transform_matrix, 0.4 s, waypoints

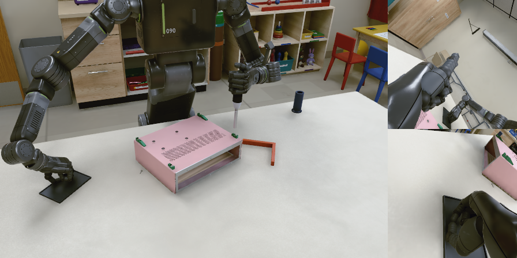R 277 -507 -2, -7 0 -100, -33 95 2, 0, tips 17 39 106, 19 52 107, 7 43 69, -10 41 62, -21 40 56. L 322 59 344, -30 -95 6, -95 29 -7, 0, tips 65 -95 80, 22 -38 73, 5 -31 65, -11 -30 65, -29 -45 76. Base. Camera 1318 -379 792, -81 28 -52, 32 95 0
right matrix: -0.943 -0.326 -0.072 0.277 -0.326 0.945 0.000 -0.507 0.068 0.024 -0.997 -0.002; gripper: 0.000; thumb: 0.017 0.039 0.106; index: 0.019 0.052 0.107; middle: 0.007 0.043 0.069; ring: -0.010 0.041 0.062; little: -0.021 0.040 0.056
left matrix: -0.053 -0.953 -0.297 0.322 0.081 0.292 -0.953 0.059 0.995 -0.075 0.062 0.344; gripper: 0.000; thumb: 0.065 -0.095 0.080; index: 0.022 -0.038 0.073; middle: 0.005 -0.031 0.065; ring: -0.011 -0.030 0.065; little: -0.029 -0.045 0.076
base: 0.000 0.000 0.000

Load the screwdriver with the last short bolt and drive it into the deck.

right matrix: -0.943 -0.332 -0.012 0.277 -0.332 0.943 0.013 -0.506 0.007 0.016 -1.000 0.014; thumb: 0.017 0.041 0.106; index: 0.019 0.051 0.106; middle: 0.006 0.043 0.070; little: -0.021 0.039 0.056
left matrix: -0.048 -0.955 -0.294 0.322 0.066 0.290 -0.955 0.059 0.997 -0.065 0.050 0.345; thumb: 0.064 -0.095 0.081; index: 0.022 -0.039 0.069; middle: 0.005 -0.035 0.062; ring: -0.012 -0.032 0.062; little: -0.029 -0.045 0.075
